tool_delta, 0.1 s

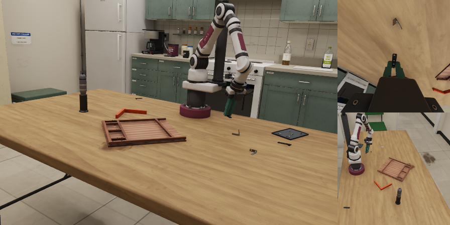R 292 329 1247, -11 92 36, -95 1 -31, 11. Camera 406, 1 26 96, 100 -5 0

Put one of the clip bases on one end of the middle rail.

R486547491504497515495
